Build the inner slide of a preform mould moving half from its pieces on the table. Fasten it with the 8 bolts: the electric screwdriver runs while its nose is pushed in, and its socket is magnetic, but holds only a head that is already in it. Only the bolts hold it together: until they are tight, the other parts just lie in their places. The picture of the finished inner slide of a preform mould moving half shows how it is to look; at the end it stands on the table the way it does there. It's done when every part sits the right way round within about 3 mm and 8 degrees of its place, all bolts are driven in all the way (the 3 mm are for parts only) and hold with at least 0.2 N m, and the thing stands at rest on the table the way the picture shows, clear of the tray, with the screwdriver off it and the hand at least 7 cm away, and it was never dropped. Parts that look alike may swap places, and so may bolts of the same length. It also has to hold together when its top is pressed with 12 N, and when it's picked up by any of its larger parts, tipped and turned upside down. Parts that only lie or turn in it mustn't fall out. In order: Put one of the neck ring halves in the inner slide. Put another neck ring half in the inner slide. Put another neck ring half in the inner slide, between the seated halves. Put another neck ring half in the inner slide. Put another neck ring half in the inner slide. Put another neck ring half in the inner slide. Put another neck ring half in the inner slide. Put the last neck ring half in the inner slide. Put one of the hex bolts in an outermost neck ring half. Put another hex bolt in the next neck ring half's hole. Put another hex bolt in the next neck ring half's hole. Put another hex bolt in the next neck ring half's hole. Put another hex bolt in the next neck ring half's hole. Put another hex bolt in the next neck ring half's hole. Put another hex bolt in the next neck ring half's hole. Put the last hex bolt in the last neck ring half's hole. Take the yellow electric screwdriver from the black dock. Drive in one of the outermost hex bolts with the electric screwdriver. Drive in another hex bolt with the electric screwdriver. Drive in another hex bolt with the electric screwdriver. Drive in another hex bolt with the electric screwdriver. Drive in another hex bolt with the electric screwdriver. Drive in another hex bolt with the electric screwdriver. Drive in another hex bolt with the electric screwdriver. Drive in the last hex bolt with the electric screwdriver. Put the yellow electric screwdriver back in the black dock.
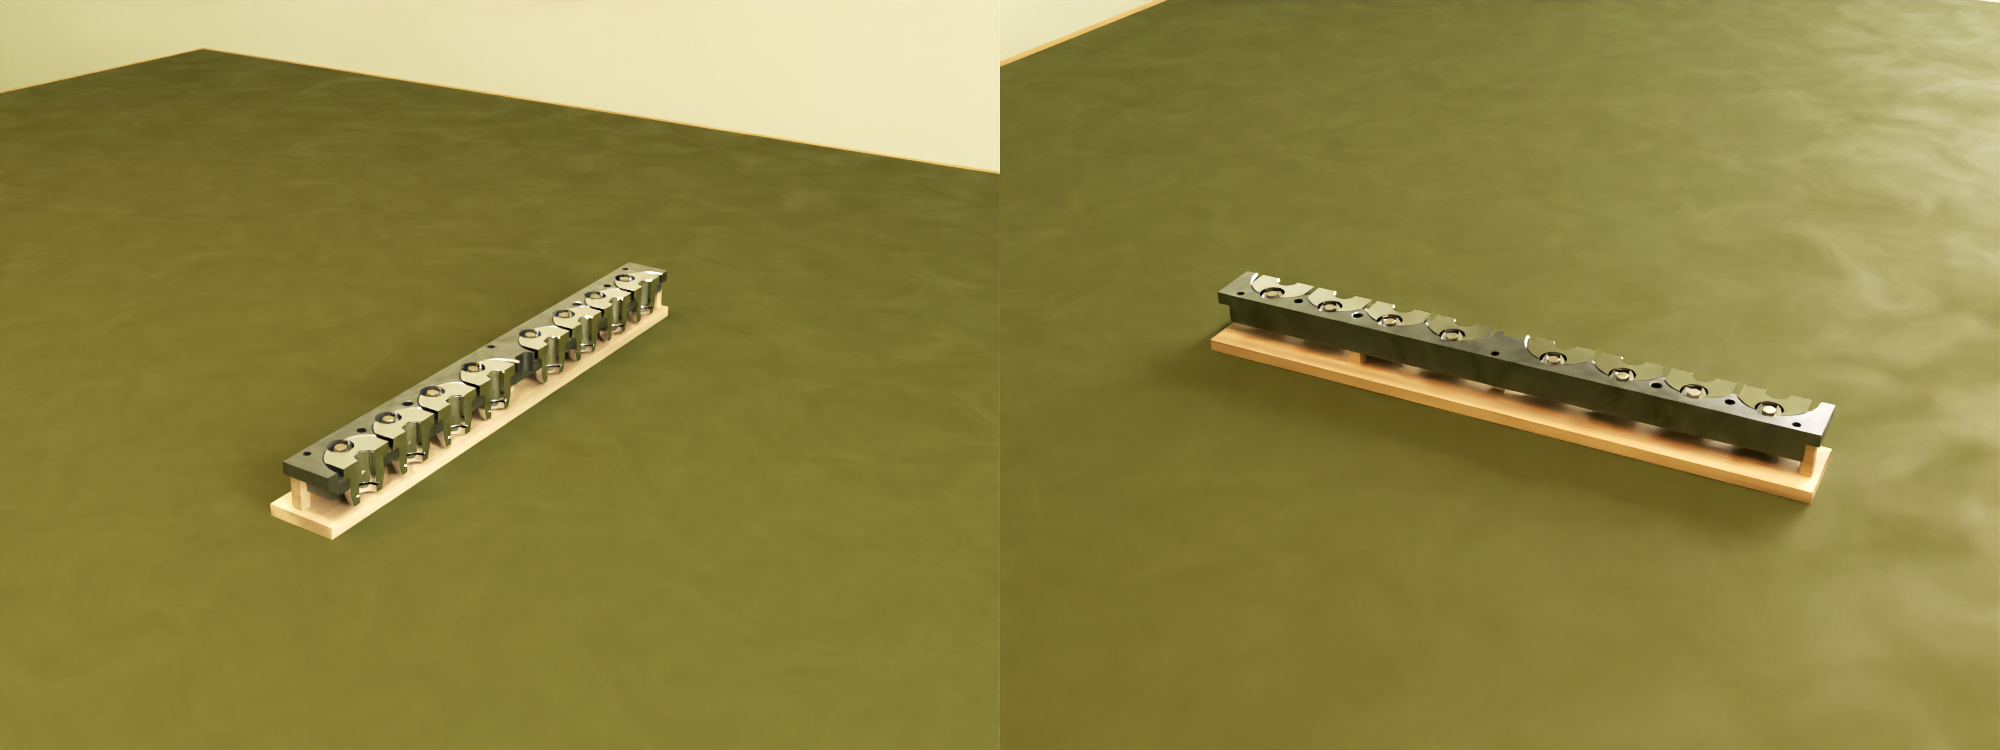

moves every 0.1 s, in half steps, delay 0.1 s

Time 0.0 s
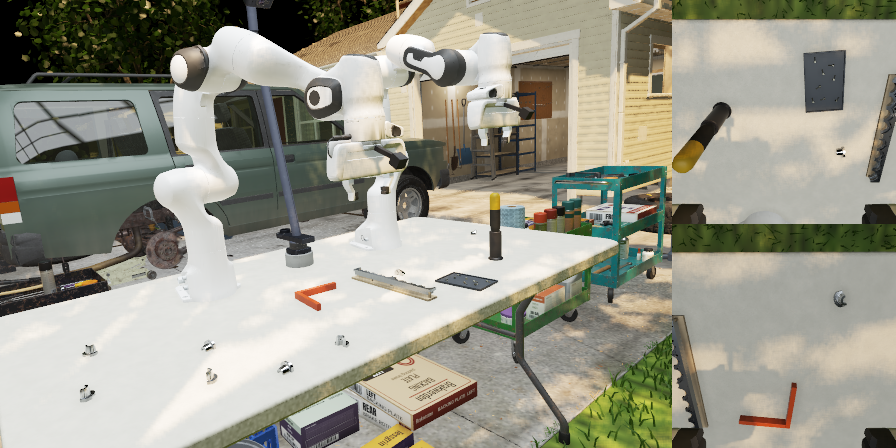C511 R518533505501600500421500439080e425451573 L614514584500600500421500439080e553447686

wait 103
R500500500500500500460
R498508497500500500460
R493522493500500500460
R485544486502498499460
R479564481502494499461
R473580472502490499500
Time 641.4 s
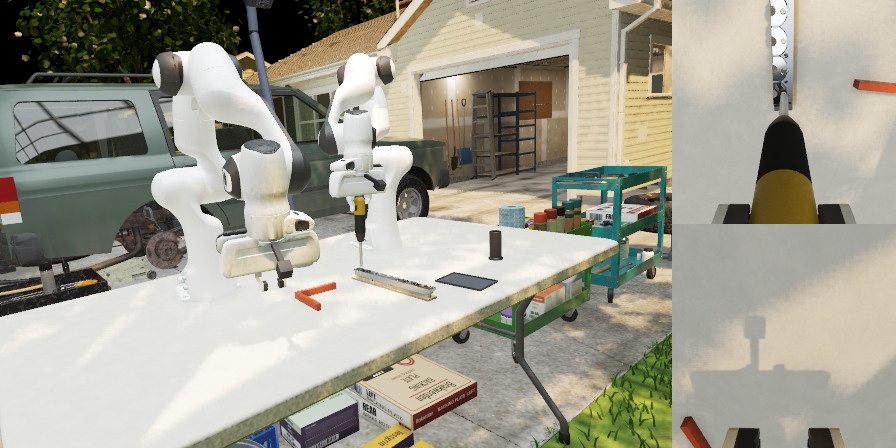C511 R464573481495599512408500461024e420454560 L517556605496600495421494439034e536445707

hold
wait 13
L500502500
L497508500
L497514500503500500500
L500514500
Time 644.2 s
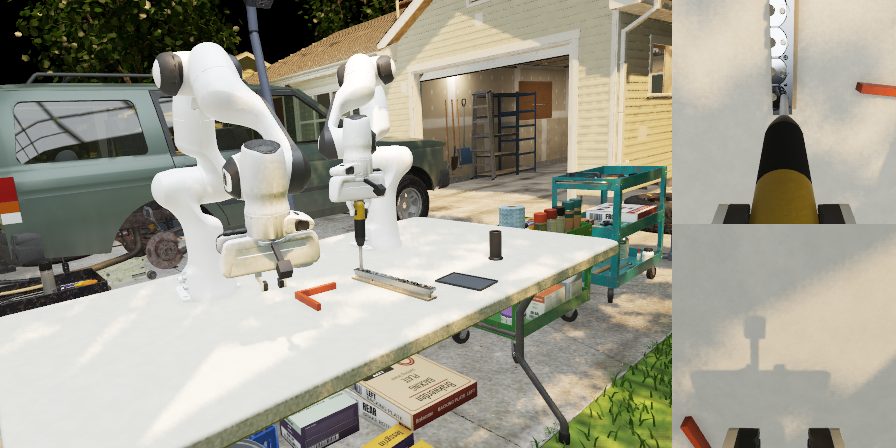C511 R464573481495599513408500461024e420454560 L516560604496600495421494439034e536445704

L501510502
L501510502
L502508503
L502510503
L501510504500500500500
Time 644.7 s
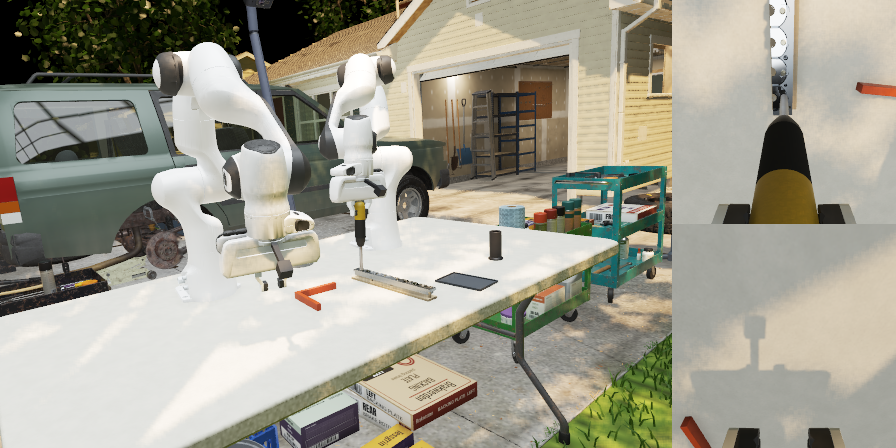C511 R464573481495599512408500461024e420454560 L517560604495600496421494439034e536445704

L499510506
L498510504502500499500
L496510498503500498500
L494512495508500497500
L493512493507500495500
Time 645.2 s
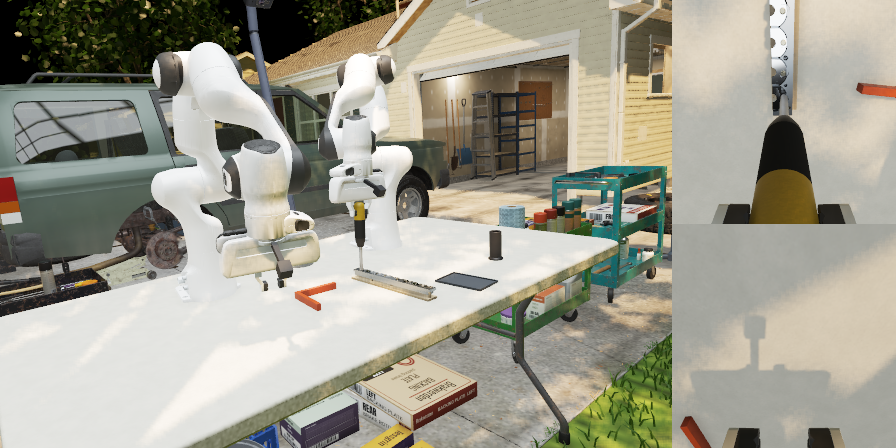C511 R464573481495599512408500461024e420454560 L516560604497600497421495439034e536445703

L494512495505502497500
L495512496504500499500
L497512500503500500500
hold
hold
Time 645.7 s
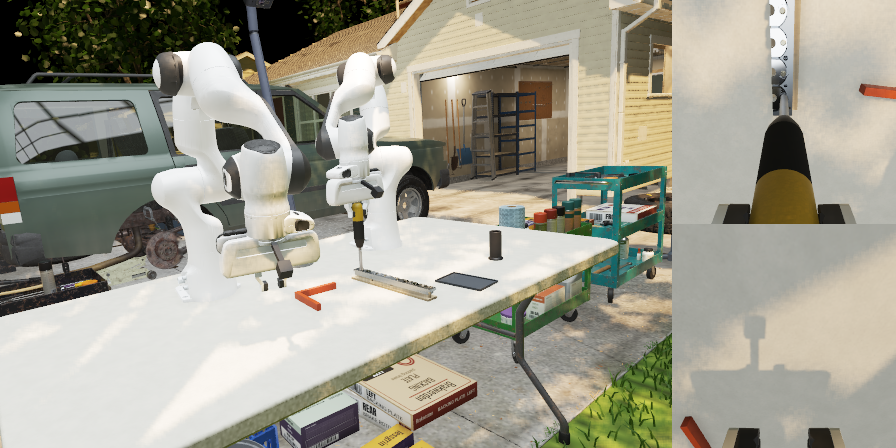C511 R464573481495599512408500461024e420454560 L515560602499600501421500439034e536445699

hold
hold
hold
hold
hold
